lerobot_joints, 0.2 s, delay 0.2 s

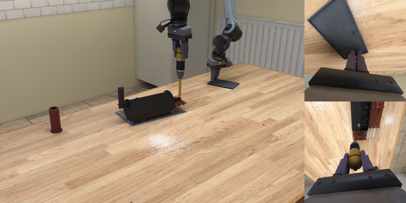R joints 82 38 -118 107 -53 -13 65, 393 -168 264, 0 12 -99, -100 0 0, 35. L joints 20 34 -69 74 -61 -42 -87, 233 242 32, -23 9 -97, -34 -94 -1, 8. Torso joints 665. Base. Camera 1435 -1183 647, -71 59 -38, 64 77 -1
{"right_j1.pos": 82.0, "right_j2.pos": 38.3, "right_j3.pos": -118.5, "right_j4.pos": 107.2, "right_j5.pos": -53.1, "right_j6.pos": -12.8, "right_j7.pos": 64.8, "right_grip.pos": 38, "left_j1.pos": 19.7, "left_j2.pos": 34.0, "left_j3.pos": -69.2, "left_j4.pos": 74.3, "left_j5.pos": -60.9, "left_j6.pos": -41.8, "left_j7.pos": -86.9, "left_grip.pos": 8, "t1.pos": 664.9, "forward.pos": 0.0, "left.pos": 0.0, "turn_left.pos": 0.0}

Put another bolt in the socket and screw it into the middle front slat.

{"right_j1.pos": 81.8, "right_j2.pos": 37.6, "right_j3.pos": -119.9, "right_j4.pos": 106.4, "right_j5.pos": -51.5, "right_j6.pos": -12.9, "right_j7.pos": 64.5, "right_grip.pos": 0, "left_j1.pos": 19.7, "left_j2.pos": 34.1, "left_j3.pos": -69.2, "left_j4.pos": 74.6, "left_j5.pos": -61.2, "left_j6.pos": -41.9, "left_j7.pos": -86.6, "left_grip.pos": 9, "t1.pos": 663.7, "forward.pos": 0.0, "left.pos": 0.1, "turn_left.pos": 0.0}
